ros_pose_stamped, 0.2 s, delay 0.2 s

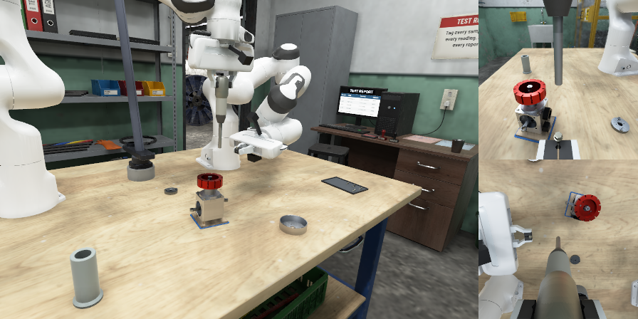R 367 94 369, 0 0 -100, 0 -100 0, 37. L 365 173 166, 0 -99 -16, -100 0 0, 2. Camera 1004 -402 389, -71 64 -28, 66 75 5
right_pose: {position: {x: 0.3666, y: 0.0936, z: 0.3687}, orientation: {x: -1.000, y: 0.001, z: 0.001, w: 0.001}}
right_gripper: {position: 0.0372}
left_pose: {position: {x: 0.3647, y: 0.1727, z: 0.1658}, orientation: {x: 0.539, y: -0.539, z: 0.457, w: 0.458}}
left_gripper: {position: 0.0016}

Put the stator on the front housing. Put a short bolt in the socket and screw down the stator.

right_pose: {position: {x: 0.3665, y: 0.0936, z: 0.3698}, orientation: {x: -1.000, y: 0.001, z: 0.001, w: 0.001}}
right_gripper: {position: 0.0000}
left_pose: {position: {x: 0.3648, y: 0.1538, z: 0.1647}, orientation: {x: 0.539, y: -0.539, z: 0.457, w: 0.458}}
left_gripper: {position: 0.0003}
